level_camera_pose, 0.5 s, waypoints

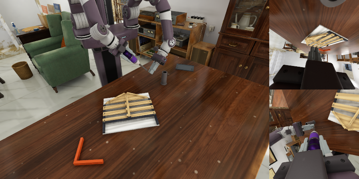R -44 368 755, 61 75 26, -61 65 -45, 35. L 82 513 819, -56 70 -44, 54 -9 -83, 2. Base. Camera 1423, -3 63 78, 100 5 0
R489592439561575526439565455035 L520628455444570456554491417002 B500500500

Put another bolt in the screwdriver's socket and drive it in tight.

R492596440561575526439565455000 L520628455444570456554491417000
